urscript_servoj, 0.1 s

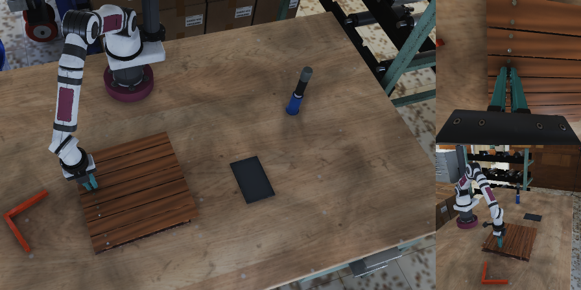R joints 30 46 92 -7 54 -52, 386 -196 50, -1 11 -99, -5 99 11, 7. Camera 1003 -117 1210, -47 24 -85, 32 94 8
servoj([0.5211, 0.7974, 1.6060, -0.1198, 0.9343, -0.9122])
rq_move(234)

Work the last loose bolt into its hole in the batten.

servoj([0.5333, 0.8179, 1.5852, -0.1056, 0.9562, -0.9449])
rq_move(255)
